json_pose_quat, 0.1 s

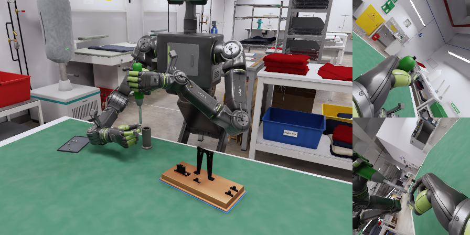R 445 3 141, -62 75 24, 77 63 2, 0, tips 18 39 107, 20 50 106, 6 45 64, -10 43 57, -22 42 52. L 468 -66 346, 33 -94 6, -93 -34 -13, 0, tips 36 -63 103, 20 -36 70, 6 -35 70, -9 -31 65, -21 -29 64. Base. Camera 1270 567 562, -83 -42 -36, -46 89 1
{"right": {"position": [0.445, 0.003, 0.141], "rotation": [0.708, -0.257, -0.561, -0.343], "gripper": 0.000, "thumb": [0.018, 0.039, 0.107], "index": [0.020, 0.050, 0.106], "middle": [0.006, 0.045, 0.064], "ring": [-0.010, 0.043, 0.057], "little": [-0.022, 0.042, 0.052]}, "left": {"position": [0.468, -0.066, 0.346], "rotation": [0.384, 0.532, -0.430, 0.620], "gripper": 0.000, "thumb": [0.036, -0.063, 0.103], "index": [0.020, -0.036, 0.070], "middle": [0.006, -0.035, 0.070], "ring": [-0.009, -0.031, 0.065], "little": [-0.021, -0.029, 0.064]}, "base": [0.000, 0.000, 0.000]}

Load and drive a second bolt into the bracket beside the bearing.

{"right": {"position": [0.445, 0.003, 0.140], "thumb": [0.018, 0.044, 0.104], "index": [0.020, 0.047, 0.105], "little": [-0.021, 0.041, 0.052]}, "left": {"position": [0.468, -0.067, 0.346], "rotation": [0.382, 0.533, -0.433, 0.619], "thumb": [0.034, -0.066, 0.101], "index": [0.022, -0.044, 0.057], "middle": [0.006, -0.045, 0.055], "ring": [-0.010, -0.044, 0.053], "little": [-0.022, -0.039, 0.048]}}
